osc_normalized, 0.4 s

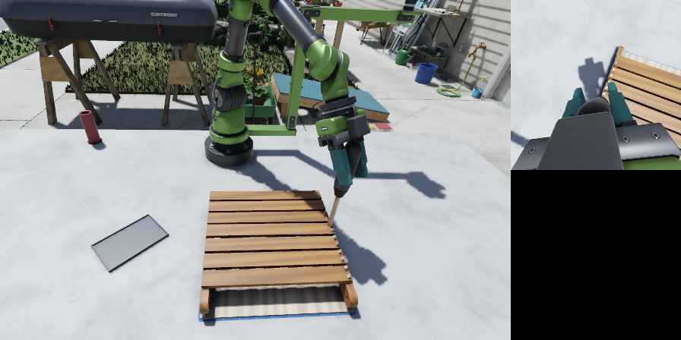R 411 252 218, 46 27 -84, 50 -86 0, 38. Camera 838 10 551, -80 8 -60, 7 100 5

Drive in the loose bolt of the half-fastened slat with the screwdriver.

[0.078, -0.005, 0.129, 0.000, 0.000, 0.000, 1.00]
